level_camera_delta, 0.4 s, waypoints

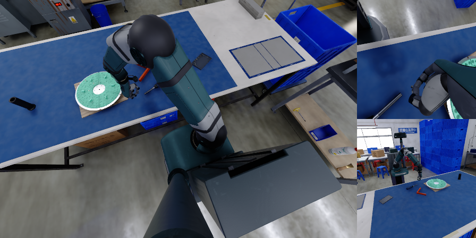R -254 632 426, 39 80 46, -53 60 -60, 0, tips 18 41 106, 19 53 108, 7 45 63. Base. Camera 697, 0 93 36, 100 0 0

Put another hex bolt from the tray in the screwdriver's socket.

R499499494508583530500t501507496i501494496m500500501 B500500500
